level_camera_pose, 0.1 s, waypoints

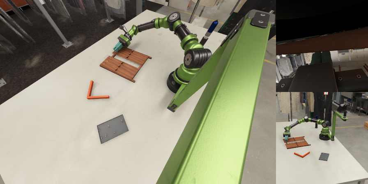R -179 488 654, -70 33 -63, 67 -1 -74, 6. Camera 528, 0 88 48, 100 0 0
R455622414430533437567499426006

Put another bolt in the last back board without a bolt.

R455623414431534436567499426000
